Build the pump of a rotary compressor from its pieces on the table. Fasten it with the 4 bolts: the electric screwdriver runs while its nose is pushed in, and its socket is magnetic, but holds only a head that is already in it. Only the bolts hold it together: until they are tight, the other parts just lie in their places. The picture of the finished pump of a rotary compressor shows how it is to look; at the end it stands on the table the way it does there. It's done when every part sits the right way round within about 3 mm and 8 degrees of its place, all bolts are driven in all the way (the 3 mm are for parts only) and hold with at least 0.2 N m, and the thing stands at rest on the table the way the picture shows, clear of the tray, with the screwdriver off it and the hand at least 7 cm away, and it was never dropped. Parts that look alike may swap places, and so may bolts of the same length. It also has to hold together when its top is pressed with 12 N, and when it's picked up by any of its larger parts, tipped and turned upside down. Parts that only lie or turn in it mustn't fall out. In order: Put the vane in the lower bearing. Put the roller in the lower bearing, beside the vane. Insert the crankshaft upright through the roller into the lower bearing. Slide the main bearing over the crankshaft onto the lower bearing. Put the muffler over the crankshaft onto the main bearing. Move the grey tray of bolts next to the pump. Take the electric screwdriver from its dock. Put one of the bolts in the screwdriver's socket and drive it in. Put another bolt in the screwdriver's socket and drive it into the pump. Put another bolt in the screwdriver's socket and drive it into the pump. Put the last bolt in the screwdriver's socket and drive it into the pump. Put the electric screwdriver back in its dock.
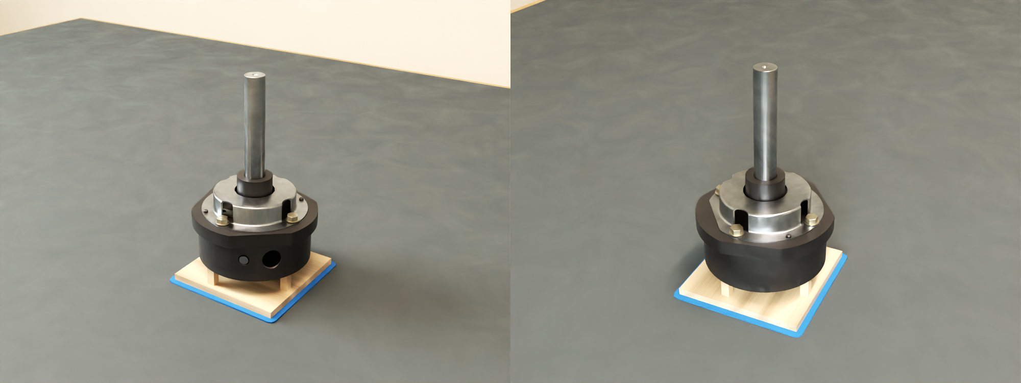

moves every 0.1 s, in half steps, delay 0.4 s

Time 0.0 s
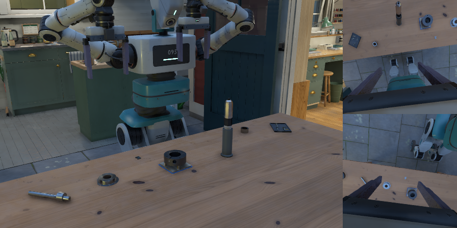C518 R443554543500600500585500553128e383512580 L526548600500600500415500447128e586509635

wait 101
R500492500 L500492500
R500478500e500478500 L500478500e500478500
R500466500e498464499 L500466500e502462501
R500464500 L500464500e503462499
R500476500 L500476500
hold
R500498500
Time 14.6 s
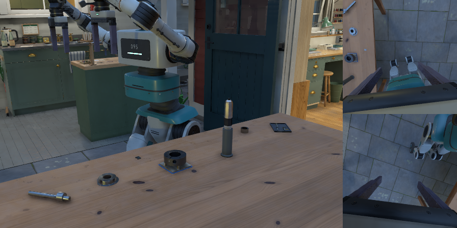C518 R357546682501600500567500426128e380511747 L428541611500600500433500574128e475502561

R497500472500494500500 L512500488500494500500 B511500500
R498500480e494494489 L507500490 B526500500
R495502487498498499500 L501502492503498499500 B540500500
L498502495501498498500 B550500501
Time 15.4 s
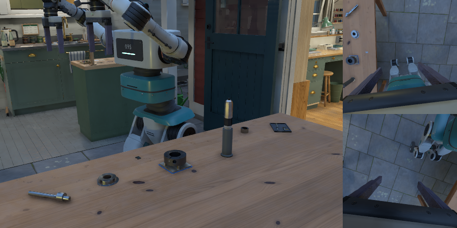C518 R348546669501600500569499428128e369505733 L421541600500600500431500572128e464502546

B535500500
B521500500
R502498501 B507500501
R503498499499498502500 L504498502 B500500505
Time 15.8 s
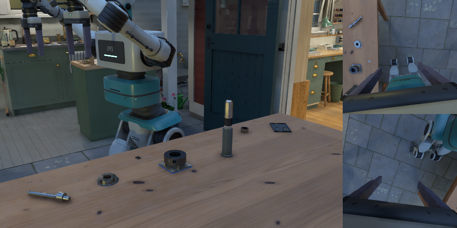C518 R329546651501600500569499428128e352505716 L403541582500600500431500572128e447502530

R503498493499496502500 L507498499500498500500 B500500512
R498500480500496500500 L508500491500494500500 B502500520
R495500472500494500500 L511502485500494500500 B504500528
R499500471500494500500 L512500488500494500500 B506500535
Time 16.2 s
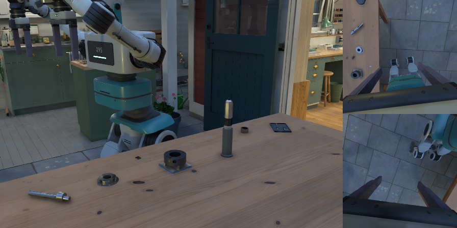C518 R324546645501600500569499428128e348505712 L397541577500600500430500572128e443502526

R501500472500494500500 L513500490500494500500 B507500541
R501500472500494500500 L513500490500494500500 B507500547
R502500475500494500500 L513500490500494500500 B508501553
R504500476500494500500 L514500493500494500500 B508501559
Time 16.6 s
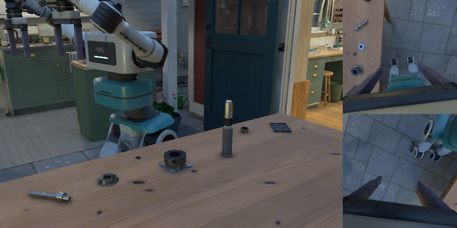C518 R323546632500600500577499436128e340501698 L403541571500600500423500564128e454502523

R504500476500494500500 L514500493500494500500 B509501564
R505500478499496502500 L513500495500494500500 B510500569
R506500481497496501500 L510500496 B510500573
R505500483498496499500 L508500497500496500500 B510501576
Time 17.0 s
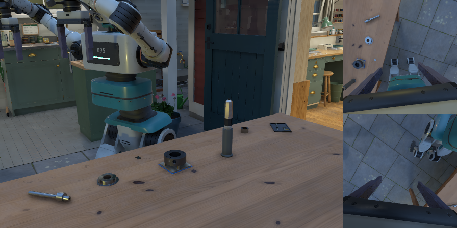C518 R323546604501600500588499453128e330497672 L414541560500600500412500548128e473503521

R505498487500496500500 L509500499 B511501578
R507500490 L509500499500498500500 B511501580
R505502493 L505500498 B511501581
R504500495498498499500 L504500500500498500500 B512501582
